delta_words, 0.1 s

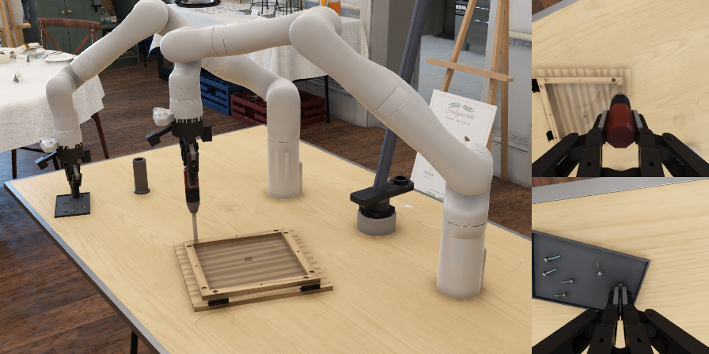R -567 793 1888, 0 100 0, -46 0 89, 2. L -188 620 1558, 1 100 -1, -26 2 97, 32. Camera 821, -1 37 93, 100 2 0

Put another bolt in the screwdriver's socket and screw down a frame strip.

R down 1 tipaway 0 close 1 L down 5 tipaway 0 close 10
